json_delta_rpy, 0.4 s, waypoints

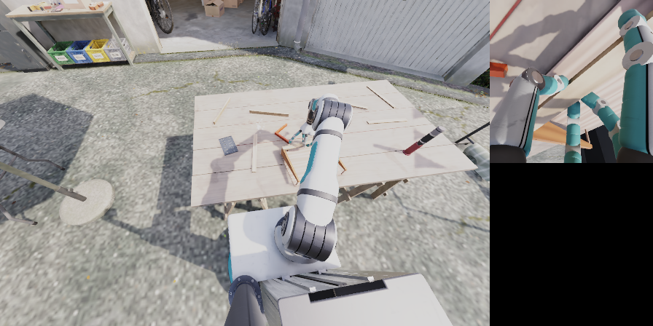R 614 -302 829, -25 2 -97, -97 5 25, 24, tips 0 -19 145, 88 -36 144, 13 15 146, -9 18 146, -89 -29 145. Base. Head -8 58. Camera 11 175 1655, 52 -7 -85, -14 -99 0

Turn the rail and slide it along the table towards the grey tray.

{"arm": {"position": {"x": -0.6, "y": 0.0, "z": -0.1}, "rotation": {"roll": -0.3, "pitch": 0.2, "yaw": -1.8}, "grip": 0.17, "thumb": {"thumb_x": 0.0, "thumb_y": -1.1, "thumb_z": 0.0}, "index": {"index_x": -0.6, "index_y": -0.7, "index_z": 0.0}, "middle": {"middle_x": 1.0, "middle_y": 0.5, "middle_z": 0.2}, "ring": {"ring_x": 0.1, "ring_y": 1.2, "ring_z": 0.1}, "little": {"little_x": 0.3, "little_y": 0.2, "little_z": 0.2}}, "base": {"forward": 0.1, "left": -0.1, "turn_left": 0.0}, "head": {"pan": -0.1, "tilt": -0.1}}
